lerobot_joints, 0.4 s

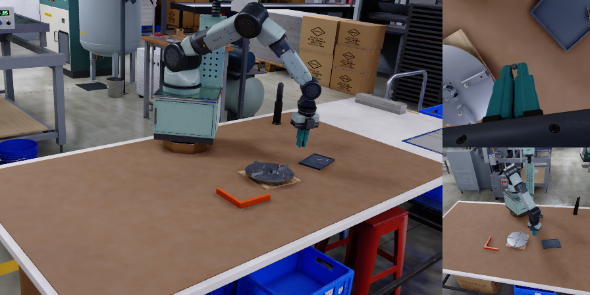R joints -52 56 29 93 -30 42 71, 153 466 113, -8 -2 -100, -38 93 1, 6. Camera 1976 261 739, -94 -5 -35, -8 99 7
{"j1.pos": -52.1, "j2.pos": 55.6, "j3.pos": 28.5, "j4.pos": 92.8, "j5.pos": -29.9, "j6.pos": 42.1, "j7.pos": 71.3, "grip.pos": 7}

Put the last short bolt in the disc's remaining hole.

{"j1.pos": -42.1, "j2.pos": 65.7, "j3.pos": 36.4, "j4.pos": 80.6, "j5.pos": -24.4, "j6.pos": 60.1, "j7.pos": 50.1, "grip.pos": 0}
